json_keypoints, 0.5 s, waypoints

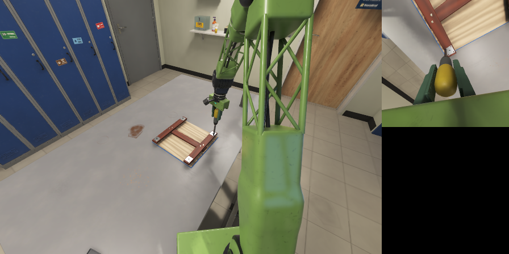R 718 -24 179, -2 3 -100, 85 53 -1, 34. Base. Head -5 42. Camera 23 187 748, 74 -7 -67, -9 -100 0
{"arm": {"points": [720.7, -27.0, 299.3, 695.1, -38.2, 179.5, 740.9, -9.5, 179.2]}, "base": [0.0, 0.0, 0.000], "head": [-0.089, 0.733]}

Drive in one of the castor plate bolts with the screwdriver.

{"arm": {"points": [720.8, -27.1, 296.3, 700.2, -34.9, 176.5, 735.7, -12.7, 176.2]}, "base": [-0.3, 0.1, 0.000], "head": [-0.086, 0.734]}
